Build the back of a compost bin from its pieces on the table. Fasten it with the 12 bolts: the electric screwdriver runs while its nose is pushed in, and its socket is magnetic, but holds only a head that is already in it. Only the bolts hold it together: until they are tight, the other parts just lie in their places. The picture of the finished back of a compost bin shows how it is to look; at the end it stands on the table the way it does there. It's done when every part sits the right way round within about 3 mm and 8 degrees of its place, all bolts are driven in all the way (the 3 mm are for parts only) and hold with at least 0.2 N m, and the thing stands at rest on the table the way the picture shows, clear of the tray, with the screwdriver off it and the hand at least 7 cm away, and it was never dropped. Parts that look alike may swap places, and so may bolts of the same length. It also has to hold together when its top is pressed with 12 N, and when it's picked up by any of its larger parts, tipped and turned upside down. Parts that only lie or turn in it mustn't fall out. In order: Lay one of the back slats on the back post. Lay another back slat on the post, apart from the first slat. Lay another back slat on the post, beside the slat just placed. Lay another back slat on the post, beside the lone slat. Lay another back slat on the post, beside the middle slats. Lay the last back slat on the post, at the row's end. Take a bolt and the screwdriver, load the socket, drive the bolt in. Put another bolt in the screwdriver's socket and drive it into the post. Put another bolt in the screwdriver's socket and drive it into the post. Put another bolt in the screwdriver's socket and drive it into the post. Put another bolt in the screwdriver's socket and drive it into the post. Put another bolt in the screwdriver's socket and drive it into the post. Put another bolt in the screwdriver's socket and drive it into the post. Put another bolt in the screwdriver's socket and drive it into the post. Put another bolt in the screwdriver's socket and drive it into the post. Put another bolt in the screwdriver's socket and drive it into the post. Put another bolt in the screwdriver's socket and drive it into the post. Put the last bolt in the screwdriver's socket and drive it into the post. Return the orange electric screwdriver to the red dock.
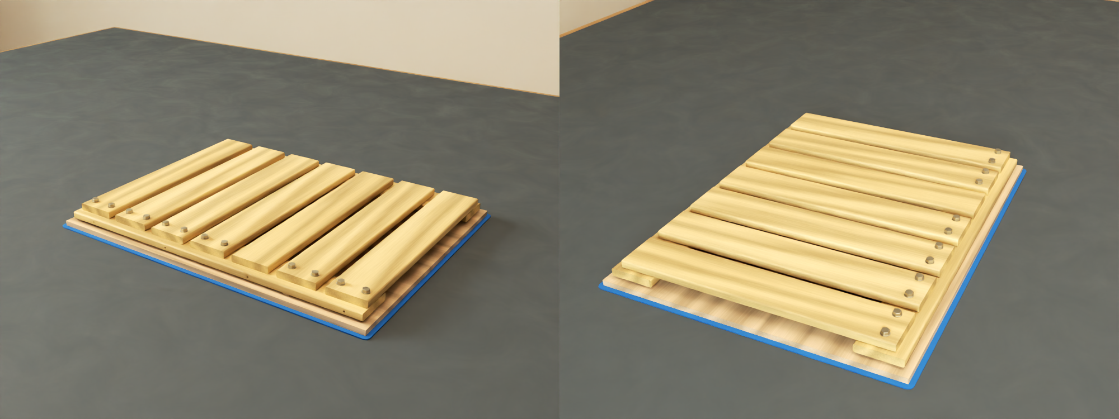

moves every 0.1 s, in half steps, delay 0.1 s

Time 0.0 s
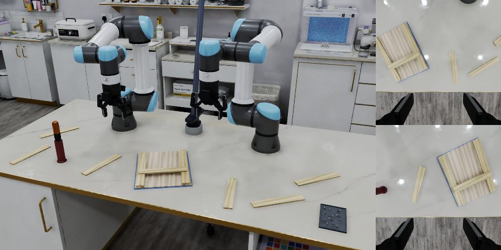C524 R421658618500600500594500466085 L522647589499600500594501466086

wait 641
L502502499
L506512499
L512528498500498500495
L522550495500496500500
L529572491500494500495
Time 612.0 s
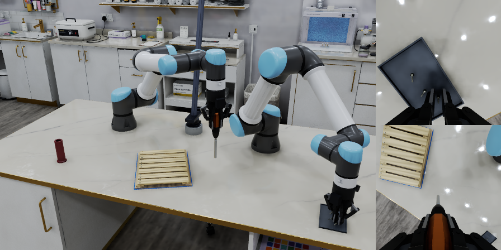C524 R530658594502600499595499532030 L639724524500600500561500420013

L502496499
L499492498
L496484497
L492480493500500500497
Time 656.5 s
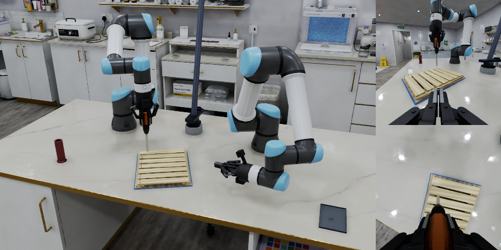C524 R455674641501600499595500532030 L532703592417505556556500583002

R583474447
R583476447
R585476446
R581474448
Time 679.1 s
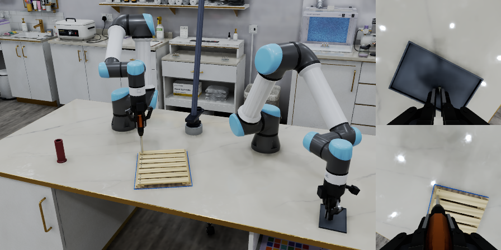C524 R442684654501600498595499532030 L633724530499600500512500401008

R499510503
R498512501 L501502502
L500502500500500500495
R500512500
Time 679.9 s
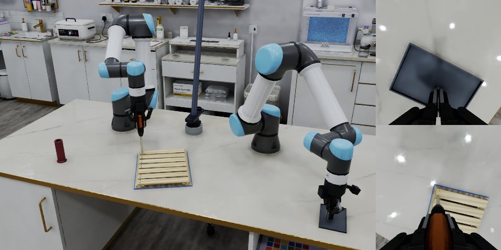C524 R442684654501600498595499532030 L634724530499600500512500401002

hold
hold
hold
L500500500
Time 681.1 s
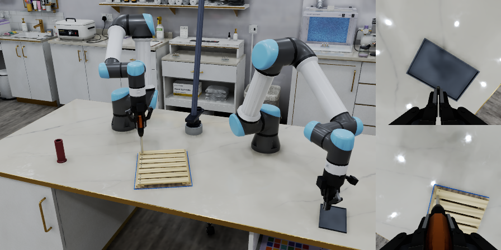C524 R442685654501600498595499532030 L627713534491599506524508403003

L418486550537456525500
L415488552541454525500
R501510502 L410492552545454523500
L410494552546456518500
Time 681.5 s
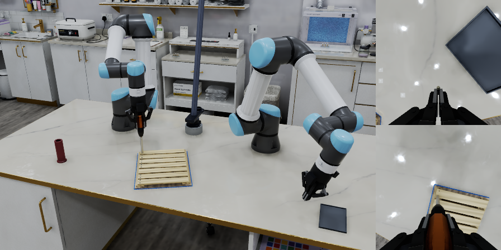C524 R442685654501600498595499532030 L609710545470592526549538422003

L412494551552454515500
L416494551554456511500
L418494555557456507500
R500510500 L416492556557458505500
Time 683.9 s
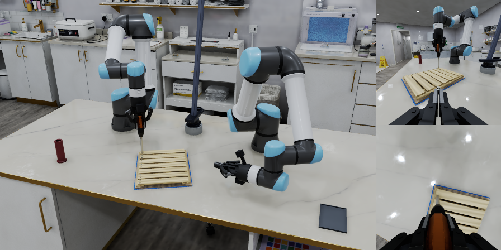C524 R442685654501600498595499532030 L531703592418506557557501582002

hold
R501512502
hold
hold
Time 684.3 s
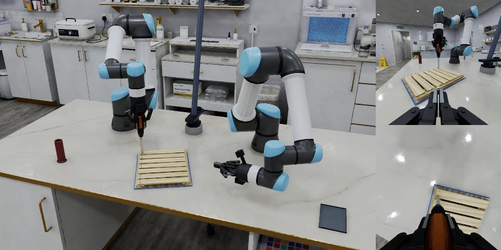C524 R442685654501600498595499532030 L532703592418506557557501582002

hold
hold
hold
hold
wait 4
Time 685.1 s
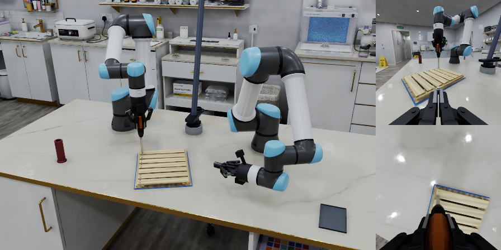C524 R442685654501600498595500532030 L532703592418506557557501582002

hold
hold
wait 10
R501510502
R501506502
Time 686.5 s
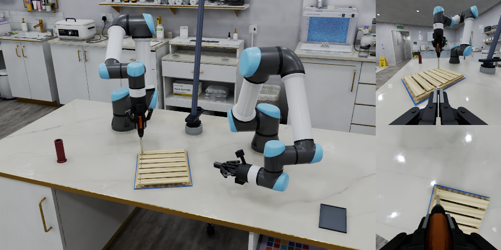C524 R442685654501600498595500532030 L532703592418506557557501582002

R501496502
R501484502
R509474495
R522462486
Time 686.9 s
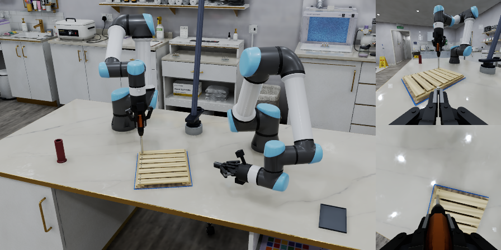C524 R443682654501600498595499532030 L532703592418506557557501582002

R537460472
R556464460
R570470452
R581474444
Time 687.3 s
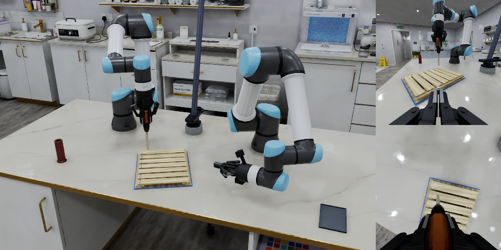C524 R455674646501600499595500532030 L531703592418506557557501582002

R583476443
R582476441
R579476440
R581476439
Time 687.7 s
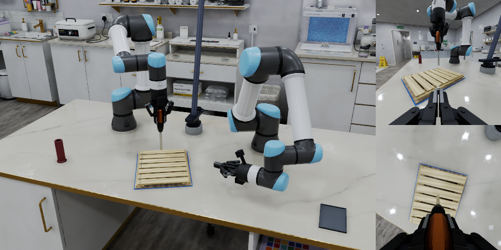C524 R473669633501600499595500532030 L532703592418506557557501582002

R582474441
R580474442
R580476442
R580476442
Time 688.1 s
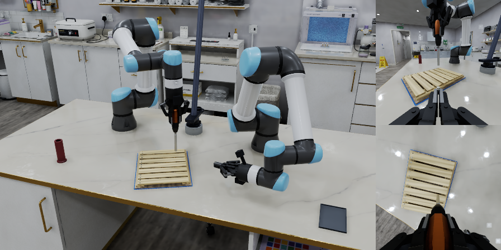C524 R491664620501600499595500532030 L532703592418506557557501582002

R582476441
R583476440
R583476443
R581478444
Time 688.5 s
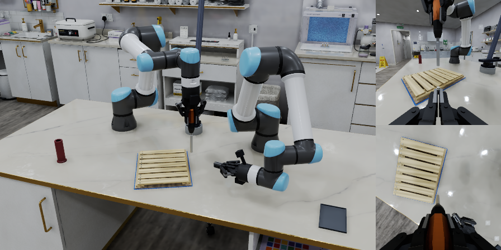C524 R509659608501600499595500532030 L532703592418506557557501582002

R577482446
R571490447
R563498453
R550506463
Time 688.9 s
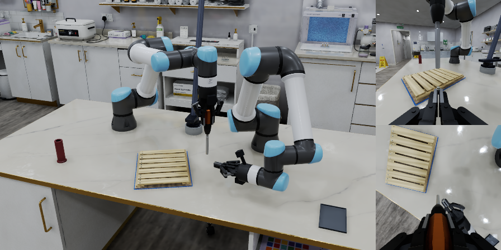C524 R525656596501600499595500532030 L531703592418506557557501582002

R533508477
R518508488
R508504493
hold
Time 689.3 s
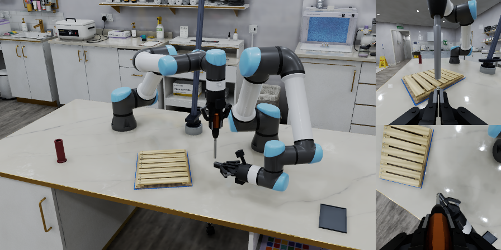C524 R530658593501600499595499532030 L532703592418506557557501582002

hold
hold
R500498500
hold
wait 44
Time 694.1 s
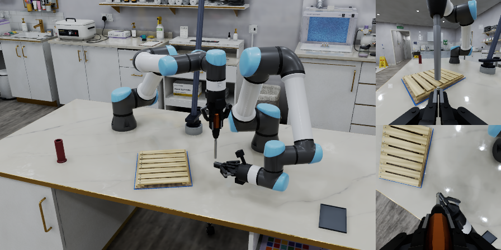C524 R530658593501600499595499532030 L532703592418506557557501582002

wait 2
R500500500
R500502500
R500506500
R500512500
R501516502
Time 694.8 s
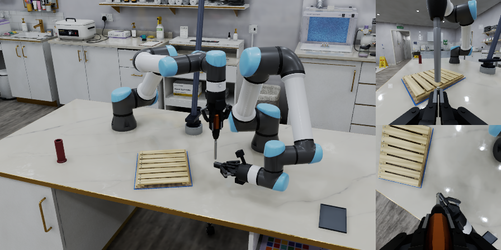C524 R530660593501600499595499532030 L532703592418506557557501582002

R499512503
R501510502
R500508500
R498512501 L500498500
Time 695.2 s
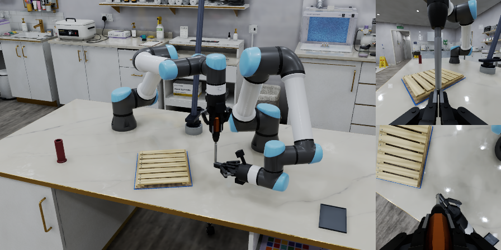C524 R530662593501600498595499532030 L532704592418506557557501582002

R500514500
R500514500
hold
R500508500
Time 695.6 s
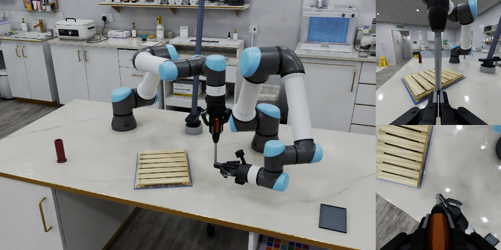C524 R530663593502600498595499532030 L532704592418506557557501582002

R501504502
R501502502
R500500500
R500502500
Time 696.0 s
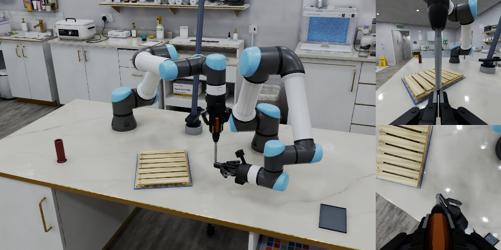C524 R530662593501600498595499532030 L532704592418506557557501582002

R500502500
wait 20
R500500500
R500496500
R499490498
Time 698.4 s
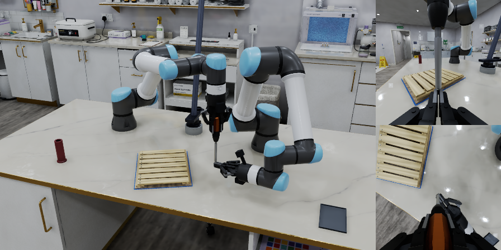C524 R530662593501600499595499532030 L532703592418506557557501582002

R501484497
R501480497
R500482500
R499486498
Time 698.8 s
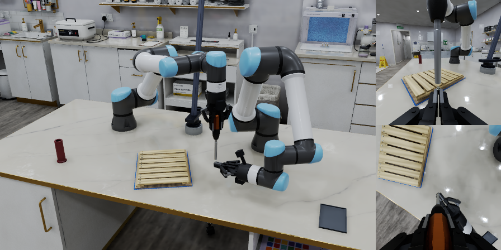C524 R530658593501600498595499532030 L532703592418506557557501582002

R501492497
hold
hold
hold
hold
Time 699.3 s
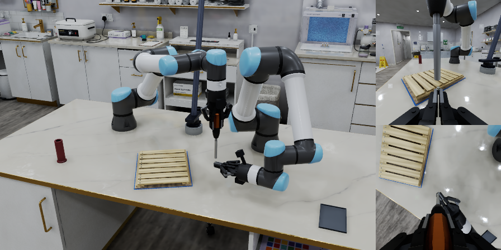C524 R530658593501600499595499532030 L532703592418506557557501582002

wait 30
R500500500
R501504502
R501508502
R499510503
R498512501
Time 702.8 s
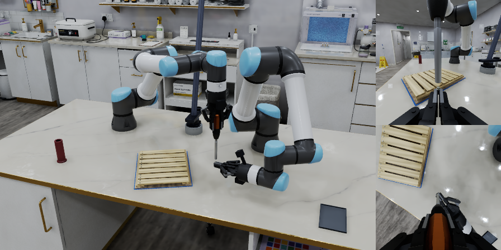C524 R530659593501600499595499532030 L532703592418506557557501582002

R498512501
R498512501
R500510500
R499510498
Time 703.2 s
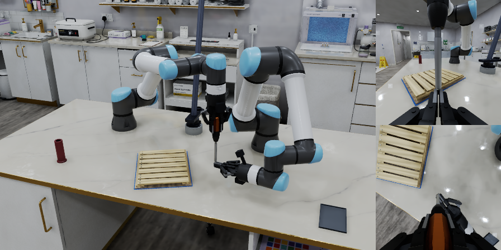C524 R530662593502600499595499532030 L532703592418506557557501582002

R500512500
R500514500
R500512500
hold
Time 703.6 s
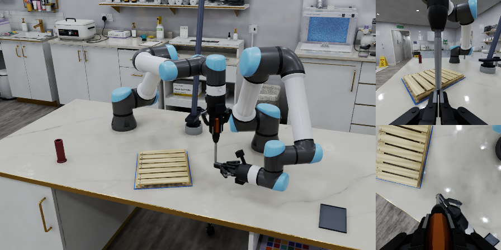C524 R530663593502600499595499532030 L532704592418506557557500582002

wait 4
R498506501
R498502501
R500500500
R500502500
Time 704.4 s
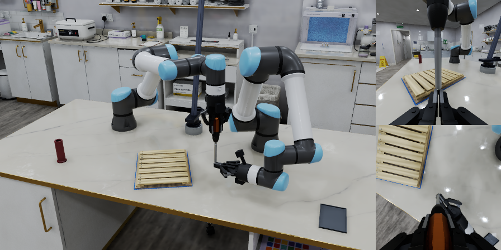C524 R530662593502600499595499532030 L532704592418506557557501582002

hold
hold
R500504500
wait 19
R501502502
R501498502
R500492500
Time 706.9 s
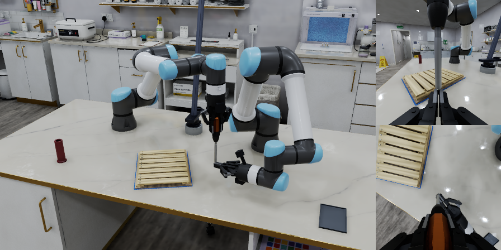C524 R530662593501600498595499532030 L532703592418506557557501582002

R500486500
R499480498
R501480497
R501484497
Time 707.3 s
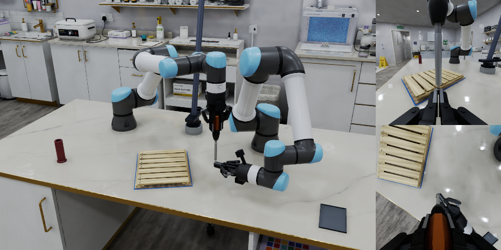C524 R530659593501600498595499532030 L532703592418506557557501582002

R502490499
hold
R500498500
hold
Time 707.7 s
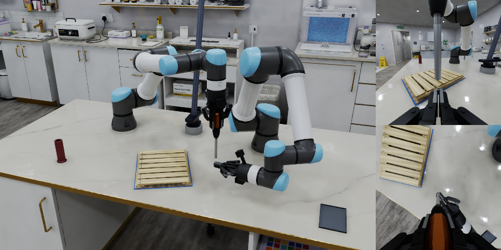C524 R530657593501600499595499532030 L532703592418506557557501582002

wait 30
R498500501
R499506503
R499510503
R499514503
R498514501
